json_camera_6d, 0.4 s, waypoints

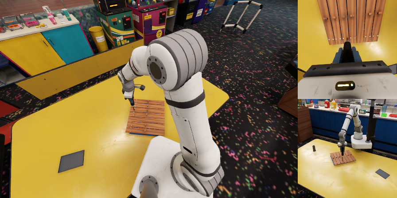R -122 3 712, 0 57 82, -8 82 -57, 29. Base. Head 22 55. Camera 786, 0 -57 -82
{"arm": {"position": [-0.122, 0.003, 0.712], "rotation": [0.997, 0.065, -0.044, -0.078, 0.818, -0.569], "gripper": 0.029}, "base": [0.000, 0.000, 0.000], "head": [0.391, 0.959]}

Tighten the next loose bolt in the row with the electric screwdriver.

{"arm": {"position": [-0.122, 0.007, 0.717], "rotation": [0.997, 0.067, -0.041, -0.078, 0.817, -0.572], "gripper": 0.000}, "base": [0.000, 0.000, -0.001], "head": [0.390, 0.958]}
